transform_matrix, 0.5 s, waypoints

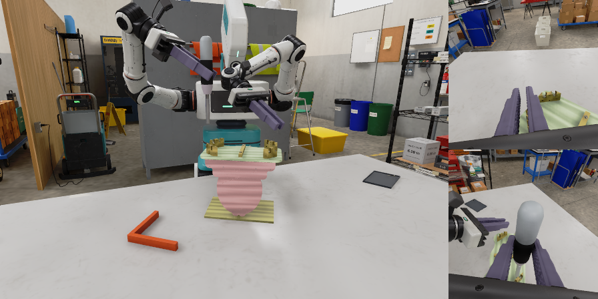R 614 -121 398, 25 79 -56, 95 -31 -1, 32. L 598 73 257, 76 46 -47, 52 -86 0, 12. Base. Camera 1388 -146 409, -96 8 -27, 8 100 0
right matrix: 0.176 0.952 0.251 0.614 0.528 -0.306 0.792 -0.121 0.831 -0.007 -0.556 0.398; gripper: 0.032
left matrix: 0.404 0.517 0.755 0.598 0.243 -0.856 0.456 0.073 0.882 -0.001 -0.471 0.257; gripper: 0.012
base: 0.000 0.000 0.000

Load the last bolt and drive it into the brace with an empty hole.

right matrix: 0.176 0.952 0.251 0.614 0.527 -0.306 0.793 -0.121 0.831 -0.007 -0.556 0.399; gripper: 0.000
left matrix: 0.610 0.581 0.538 0.532 0.419 -0.813 0.403 0.237 0.672 -0.020 -0.740 0.201; gripper: 0.008
base: 0.000 0.000 -0.001
